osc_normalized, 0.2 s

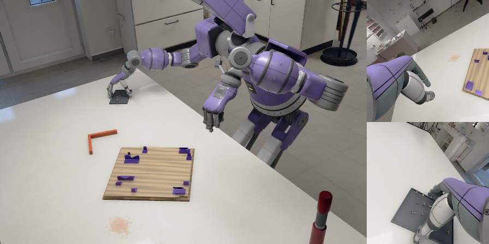R 445 -573 18, 2 10 -99, 78 -62 -5, 95, tips 15 -8 124, 21 102 125, 4 101 125, -12 102 122. L 471 331 319, 0 0 -100, -97 -25 0, 5, tips 15 -32 124, 15 -62 125, 7 -44 74, -10 -41 66. Base. Camera 1039 1140 983, -41 -73 -55, -85 52 -6

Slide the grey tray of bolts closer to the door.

[-0.083, 0.067, 0.001, 0.000, 0.000, 0.000, -0.66, 0.000, 0.000, 0.000, 0.000, 0.000, 0.000, 0.000, 0.000, 0.000, -0.006, -0.002, 0.003, 0.000, 0.000, 0.000, 0.000, 0.000, 0.000, 0.89, 0.000, 0.000, 0.000, 0.000, 0.000, 0.000, 0.000, 0.000, 0.000, 0.000, 0.000, 0.000, 0.000, 0.000, 0.000]
